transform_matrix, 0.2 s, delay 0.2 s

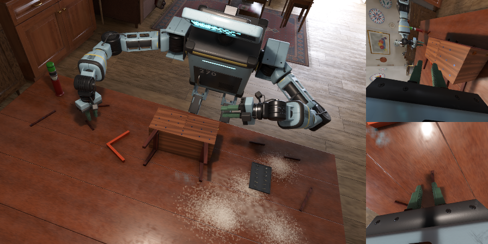R 525 -524 70, -1 0 -100, 92 -40 -1, 26. L 456 94 279, 0 -93 -38, 0 38 -93, 24. Base. Camera 1270 92 1019, -67 -14 -73, -30 95 9
right matrix: 0.401 0.916 -0.007 0.525 0.916 -0.401 -0.003 -0.524 -0.006 -0.005 -1.000 0.070; gripper: 0.026
left matrix: -1.000 0.001 0.000 0.456 0.000 0.379 -0.925 0.094 -0.001 -0.925 -0.379 0.279; gripper: 0.024
base: 0.000 0.000 0.000

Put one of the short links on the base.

right matrix: 0.511 0.859 -0.008 0.534 0.859 -0.511 -0.004 -0.544 -0.007 -0.005 -1.000 0.042
left matrix: -1.000 0.002 0.001 0.466 -0.001 0.028 -1.000 0.104 -0.002 -1.000 -0.028 0.278
